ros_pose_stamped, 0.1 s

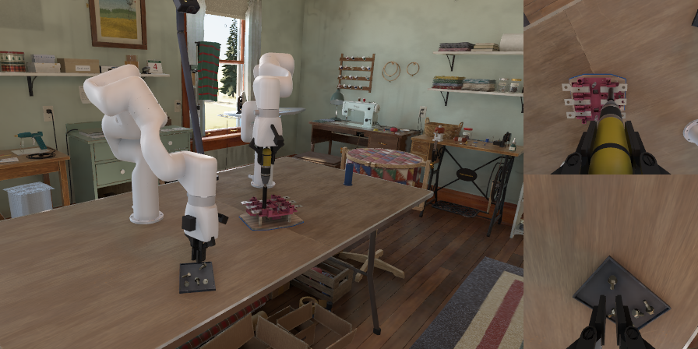R 511 -422 820, 1 -8 -100, 99 11 0, 12. L 416 -44 1027, 0 1 -100, -38 -92 0, 35. Camera 1310 -1024 1345, -66 70 -28, 72 69 3
right_pose: {position: {x: 0.5106, y: -0.4218, z: 0.8199}, orientation: {x: 0.667, y: 0.744, z: -0.028, w: 0.031}}
right_gripper: {position: 0.0120}
left_pose: {position: {x: 0.4164, y: -0.0442, z: 1.0271}, orientation: {x: -0.981, y: 0.194, z: 0.002, w: 0.002}}
left_gripper: {position: 0.0354}

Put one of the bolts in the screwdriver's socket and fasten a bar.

right_pose: {position: {x: 0.5107, y: -0.4217, z: 0.8200}, orientation: {x: 0.667, y: 0.744, z: -0.028, w: 0.031}}
left_pose: {position: {x: 0.4155, y: -0.0443, z: 1.0281}, orientation: {x: -0.981, y: 0.194, z: 0.006, w: 0.006}}
left_gripper: {position: 0.0202}
